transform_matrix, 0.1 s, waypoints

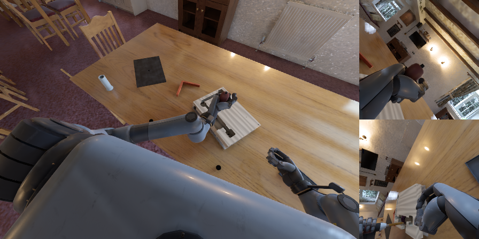R 360 -286 121, 35 94 1, 77 -29 -56, 0, tips 18 39 107, 24 50 109, 6 43 72, -13 41 64. L 488 -87 230, 49 -87 5, -87 -49 -4, 0, tips 38 -59 105, 24 -37 70, 6 -36 69, -12 -33 63. Base. Head 21 62. Camera 110 23 647, 44 17 -88, 36 -93 0
right matrix: 0.526 0.774 0.353 0.360 -0.206 -0.287 0.936 -0.286 0.825 -0.565 0.008 0.121; gripper: 0.000; thumb: 0.018 0.039 0.107; index: 0.024 0.050 0.109; middle: 0.006 0.043 0.072; ring: -0.013 0.041 0.064
left matrix: -0.061 -0.868 0.493 0.488 0.024 -0.495 -0.869 -0.087 0.998 -0.042 0.051 0.230; gripper: 0.000; thumb: 0.038 -0.059 0.105; index: 0.024 -0.037 0.070; middle: 0.006 -0.036 0.069; ring: -0.012 -0.033 0.063
base: 0.000 0.000 0.000
head: 0.366 1.086

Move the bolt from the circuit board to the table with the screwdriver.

right matrix: 0.525 0.774 0.353 0.360 -0.206 -0.287 0.936 -0.285 0.826 -0.564 0.009 0.121; thumb: 0.018 0.040 0.107; index: 0.024 0.050 0.108
left matrix: -0.055 -0.936 0.347 0.479 0.024 -0.349 -0.937 -0.090 0.998 -0.043 0.042 0.230; thumb: 0.037 -0.062 0.103; index: 0.022 -0.044 0.057; middle: 0.009 -0.047 0.060; ring: -0.010 -0.044 0.052
base: 0.000 0.000 0.001
